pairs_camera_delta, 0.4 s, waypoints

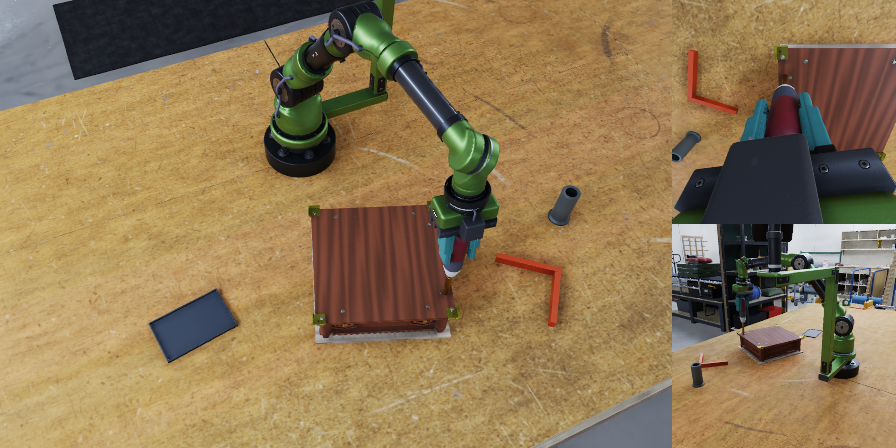R 205 46 1030, 4 67 74, -97 20 -12, 33. Camera 1097, 1 -58 -81

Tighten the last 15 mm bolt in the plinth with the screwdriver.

position x=-4 y=+3 z=+5 rotation rx=+0.3 ry=-1.4 rz=+1.2 grip=-9
